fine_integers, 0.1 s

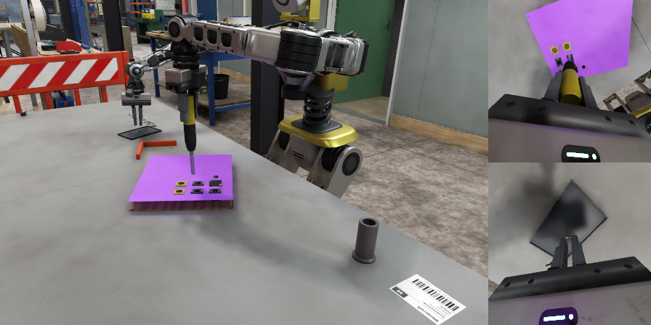R 402 -538 44, 5 3 -100, 94 -35 4, 9. L 452 74 226, 0 0 -100, -87 -50 0, 30. Base. Camera 836 921 485, -50 -77 -39, -84 55 0
40234,-53785,4429,25722,17884,923,936,45223,7387,22626,27185,-15730,7,3024,0,0,0

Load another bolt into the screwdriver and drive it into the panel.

40315,-53927,4932,21761,21859,768,968,45204,7380,22731,27186,-15732,7,2047,-19,-1,1
